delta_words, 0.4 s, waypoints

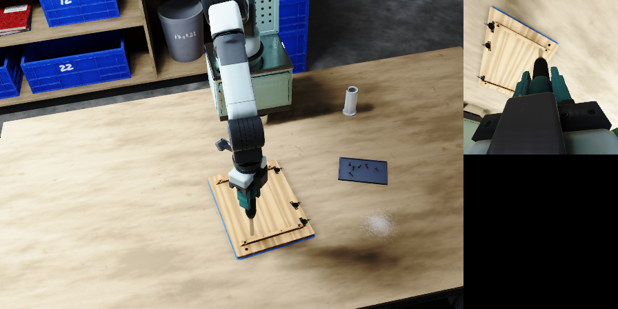R -16 968 798, 0 100 0, -57 0 -82, 36. Camera 1173, -5 71 70, 100 6 0

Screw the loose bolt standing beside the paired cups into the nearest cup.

R right 88 up 4 away 29 cw 28 close 36
